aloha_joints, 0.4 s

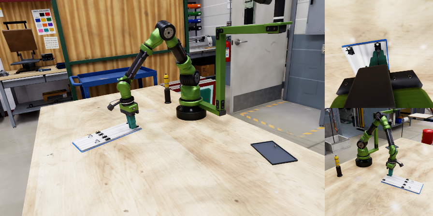R joints -31 32 -36 118 12 49 131, 349 -4 24, -7 -3 -100, -27 96 -1, 6. Camera 621 1013 473, -38 -86 -33, -90 43 -8
[-0.534, 0.553, -0.624, 2.066, 0.204, 0.852, 2.278, 0.07]

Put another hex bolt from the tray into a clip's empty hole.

[-0.537, 0.547, -0.621, 2.071, 0.200, 0.847, 2.270, 0.00]
